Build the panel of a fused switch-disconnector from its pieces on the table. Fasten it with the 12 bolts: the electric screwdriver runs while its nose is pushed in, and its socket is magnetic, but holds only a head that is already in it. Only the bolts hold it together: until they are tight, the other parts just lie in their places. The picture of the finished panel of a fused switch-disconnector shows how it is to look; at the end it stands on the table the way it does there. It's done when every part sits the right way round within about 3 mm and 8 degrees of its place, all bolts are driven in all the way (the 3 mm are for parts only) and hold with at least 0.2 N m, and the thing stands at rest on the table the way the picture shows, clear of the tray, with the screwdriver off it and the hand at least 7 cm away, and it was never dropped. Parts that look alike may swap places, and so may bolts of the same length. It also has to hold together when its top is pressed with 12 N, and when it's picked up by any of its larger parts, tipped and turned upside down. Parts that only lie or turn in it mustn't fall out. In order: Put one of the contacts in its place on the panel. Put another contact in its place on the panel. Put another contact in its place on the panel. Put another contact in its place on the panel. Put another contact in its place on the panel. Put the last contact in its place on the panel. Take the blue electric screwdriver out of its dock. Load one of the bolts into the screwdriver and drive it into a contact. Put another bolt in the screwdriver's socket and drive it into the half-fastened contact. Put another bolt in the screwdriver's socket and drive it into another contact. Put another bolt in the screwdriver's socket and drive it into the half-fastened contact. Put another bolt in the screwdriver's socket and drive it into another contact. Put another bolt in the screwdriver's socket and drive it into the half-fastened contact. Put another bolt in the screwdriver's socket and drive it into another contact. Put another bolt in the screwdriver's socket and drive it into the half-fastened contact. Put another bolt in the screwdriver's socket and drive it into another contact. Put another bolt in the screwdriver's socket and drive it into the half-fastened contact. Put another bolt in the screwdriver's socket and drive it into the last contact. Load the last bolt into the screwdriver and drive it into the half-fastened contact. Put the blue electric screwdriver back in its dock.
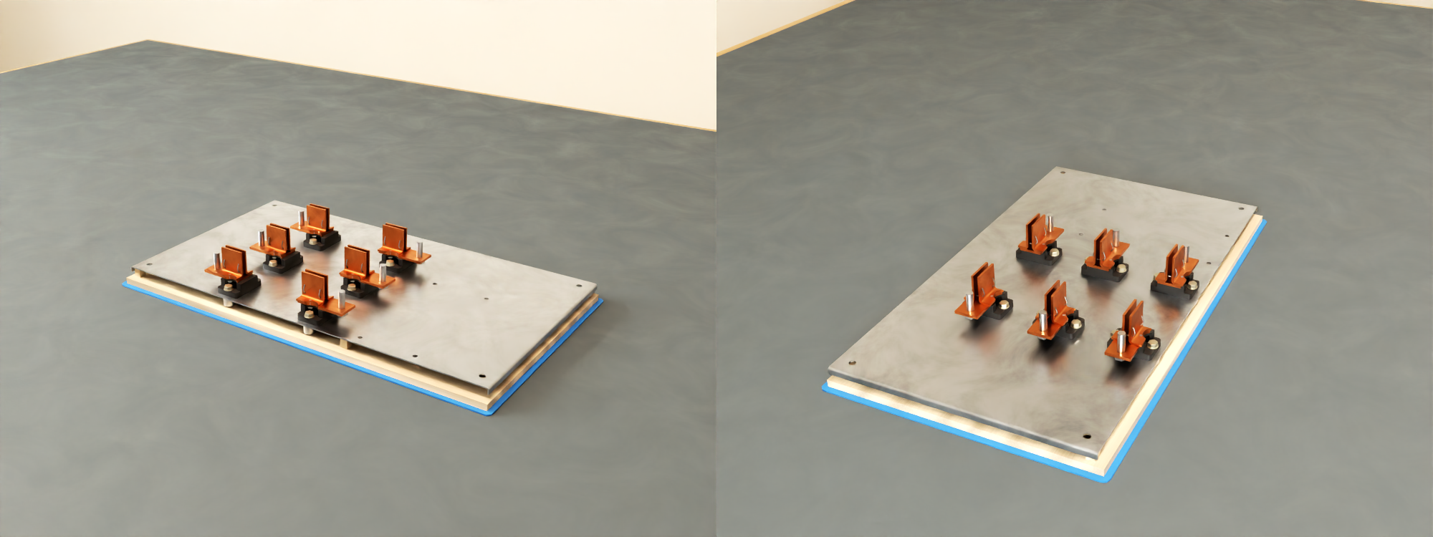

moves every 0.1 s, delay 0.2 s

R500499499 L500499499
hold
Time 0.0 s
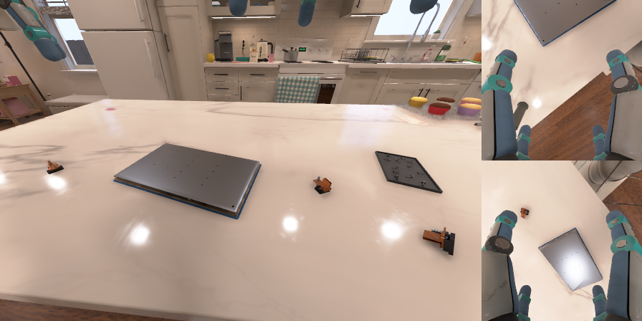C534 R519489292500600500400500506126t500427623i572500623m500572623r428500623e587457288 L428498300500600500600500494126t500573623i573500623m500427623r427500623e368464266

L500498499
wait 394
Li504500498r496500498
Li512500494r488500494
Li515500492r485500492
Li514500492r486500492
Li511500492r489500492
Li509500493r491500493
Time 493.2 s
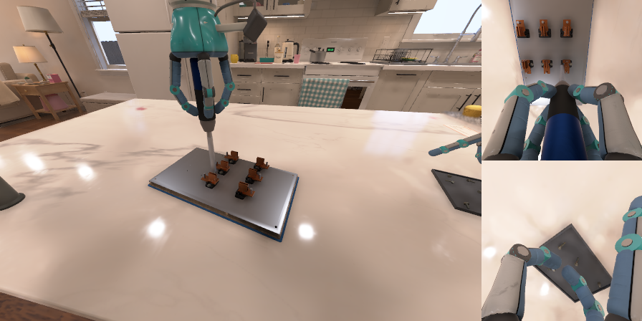C534 R638552323500600500460500408006t500490611i592500612m500509611r404500608e633498250 L485520321501600499533499406023t500519622i518500622m500482622r481500622e415467303

L500502498i460497465r540497465
L500501498i460497465r540497465
L500501499i460497465r540497465
Li460497465r540497465
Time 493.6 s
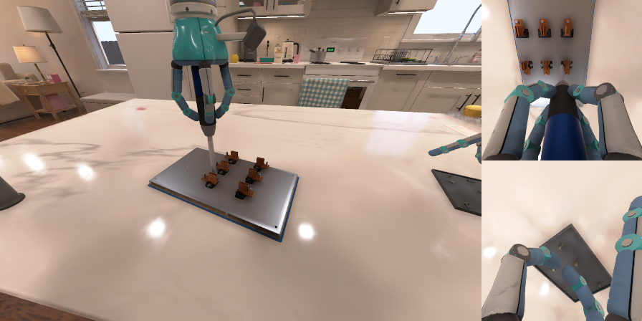C534 R638552323500600500460500408006t500490611i592500612m500509611r404500608e633498250 L485522321501600499533499406023t500519622i518500622m500482622r481500622e415468303

Li460497465r540497465
L500498499i460497465r540497465
Li460497465r540497465
L500499499i460497465r540497465
L500500499i460497465r540497465
Li460497465r540497465
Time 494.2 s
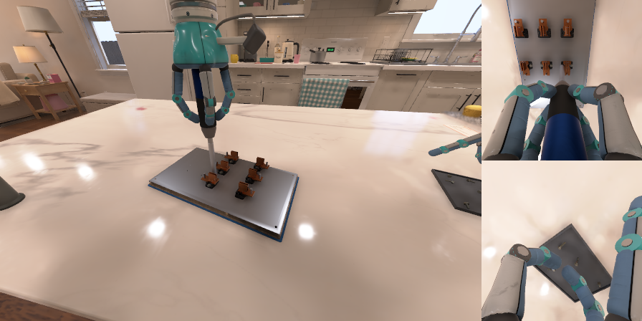C534 R638552323500600500460500408006t500490611i592500612m500509611r404500608e633498250 L485522321501600499533499406023t500519622i518500622m500482622r481500622e415469303

Li460497465r540497465
Li460497465r540497465
Li460497465r540497465
Li460497465r540497465
Li460497465r540497465
Li460497465r540497465
Li460497465r540497465
L499498499i460497465r540497465
L499500499i460497464m501539464r540497464
L500501499i460497464m501539464r540497464
L500502499i460497465r540497465
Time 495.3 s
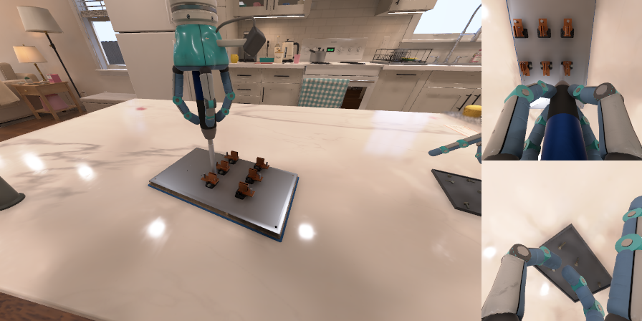C534 R638552323500600500460500408006t500490611i592500612m500509611r404500608e633498250 L485523321501600499533499406023t500519622i518500622m500482622r481500622e415469303

L500502499i460497465r540497465
L500502499i460497465r540497465
L500503499i460497465m501539465r540497465
Li460497465m501539465r540497465
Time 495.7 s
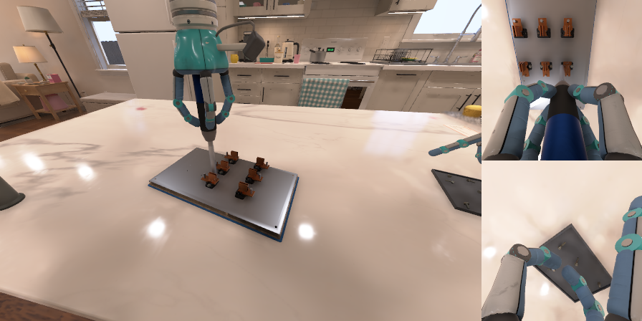C534 R638552323500600500460500408006t500490611i592500612m500509611r404500608e632498250 L485524321501600499533499406023t500519622i518500622m500482622r481500622e415470303

Li460497465m501539465r540497465
Li460497465m501539465r540497465
L500502499i460497465m501539465r540497465
Li460497465m501539465r540497465
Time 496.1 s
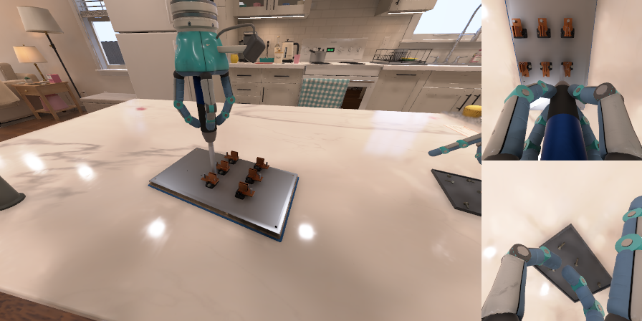C534 R638552323500600500460500408006t500490611i592500612m500509611r404500608e632498250 L485525321501600499533499406023t500519622i518500622m500482622r481500622e415470303

Li461497465m501539465r540497465
Li461497465m501539465r540497465
Li461497465m501539465r540497465
L499502499i461497465m501539465r540497465
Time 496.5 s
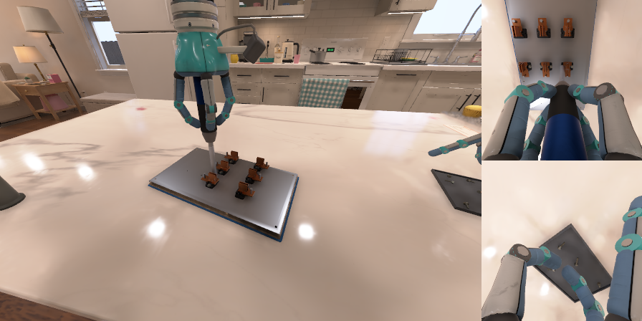C534 R638552323500600500460500408006t500490611i592500612m500509611r404500608e633498250 L485525321501600499533499406023t500519622i518500622m500482622r481500622e415470303

Li460497465m501539465r540497465
Li460497465m501539465r540497465
L500502499i460497465m501539465r540497465
Li460497465m501539465r540497465
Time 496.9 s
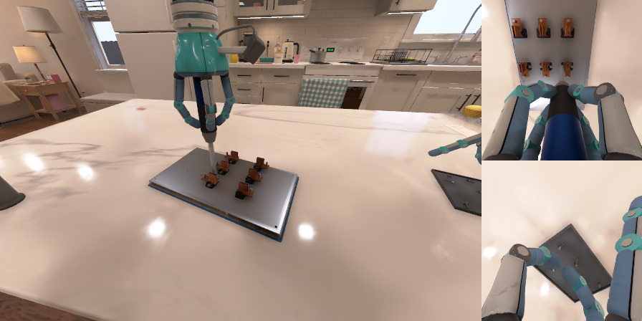C534 R638552323500600500460500408006t500490611i592500612m500509611r404500608e632498250 L485525321501600499533499406023t500519622i518500622m500482622r481500622e415470303

Li461497465m501539465r540497465
L499502498i461497465m501539465r540497465
Li461497465m501539465r540497465
Li460497465m501539465r540497465
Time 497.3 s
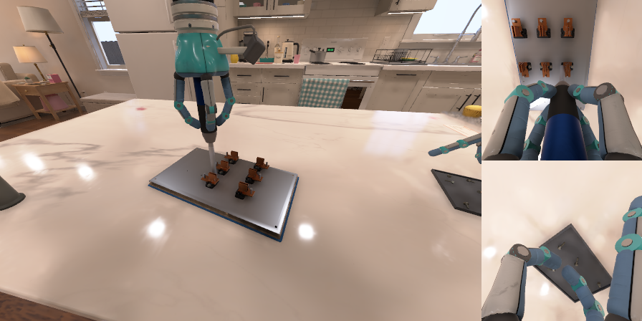C534 R638552323500600500460500408006t500490611i592500612m500509611r404500608e633498250 L485525321501600499533499406023t500519622i518500622m500482622r481500622e415470303

Li460497465m501539465r540497465
Li460497465m501539465r540497465
Li460497465m501539465r540497465
Li460497465m501539465r540497465
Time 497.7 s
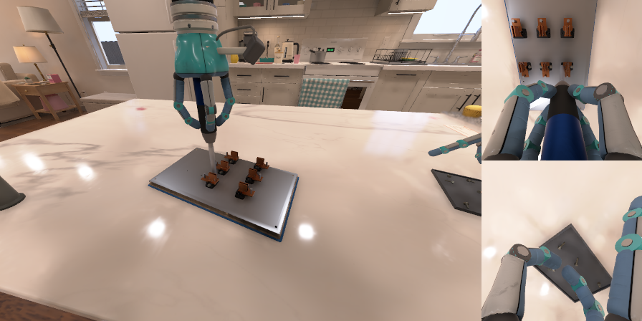C534 R638552323500600500460500408006t500490611i592500612m500509611r404500608e632498250 L485525321501600499533499406023t500519622i518500622m500482622r481500622e415470303

L500502499i460497464m501539464r540497464
Li460497464m501539464r540497464
Li461497465m501539465r540497465
L499502499i461497465m501539465r540497465
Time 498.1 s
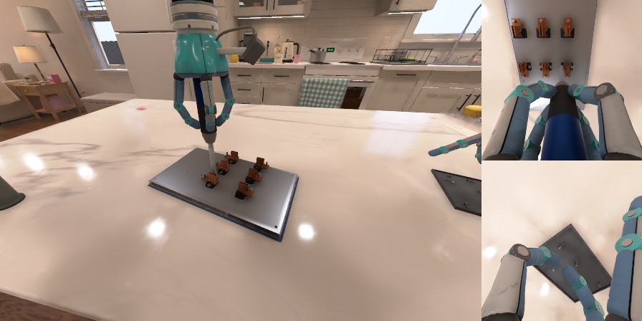C534 R638552323500600500460500408006t500490611i592500612m500509611r404500608e632498250 L485525321501600499533499406023t500519622i518500622m500482621r481500622e415470303

Li460497465m501539465r540497465
Li460497465m501539465r540497465
L500502499i460497465m501539465r540497465
Li460497465m501539465r540497465
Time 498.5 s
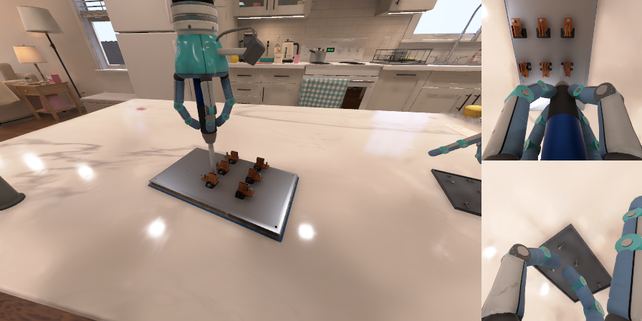C534 R638552323500600500460500408006t500490611i592500612m500509611r404500608e632498250 L485525321501600499533499406023t500519622i518500622m500482621r481500622e415470303

Li460497465m501539465r540497465
L499503499i460497465m501539465r540497465
Li460497464m501539464r540497464
Li460497465m501539465r540497465
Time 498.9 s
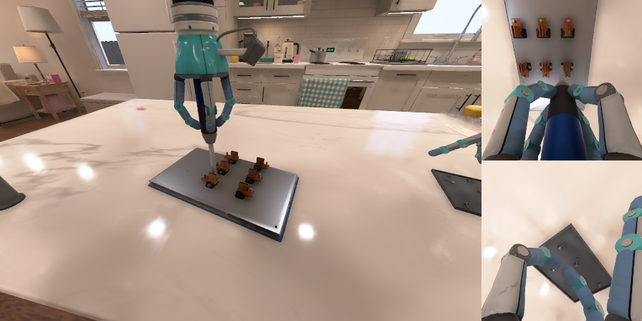C534 R638552323500600500460500408006t500490611i592500612m500509611r404500608e633498250 L485526321501600499533499406023t500519622i518500622m500482621r481500622e415471303

Li460497465m501539465r540497465
Li460497465m501539465r540497465
Li460497465m501539465r540497465
Li460497465m501539465r540497465
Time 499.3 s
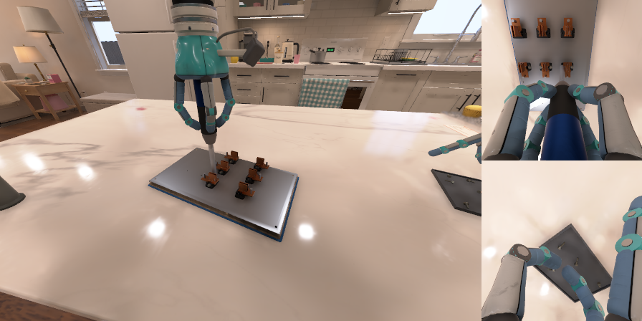C534 R638552323500600500460500408006t500490611i592500612m500509611r404500608e632498250 L485526321501600499533499406023t500519622i518500622m500482621r481500622e415471303

Li460497465m501539465r540497465
L500503499i460497465m501539465r540497465
Li460497465m501539465r540497465
Li460497465m501539465r540497465
